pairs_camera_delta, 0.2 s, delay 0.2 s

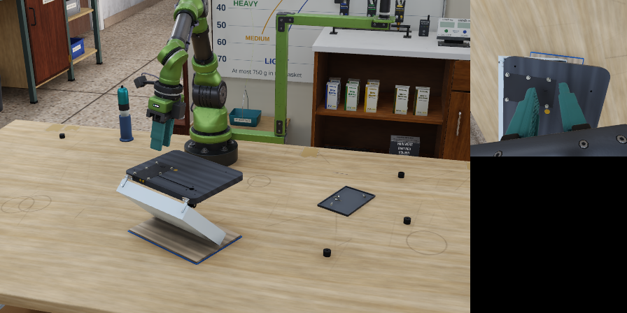R -184 -34 1614, -17 91 37, 40 -28 87, 30. Camera 840, -1 -92 -40

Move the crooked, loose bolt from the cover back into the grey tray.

position x=+3 y=+6 z=+2 rotation rx=+7.0 ry=-20.8 rz=+0.3
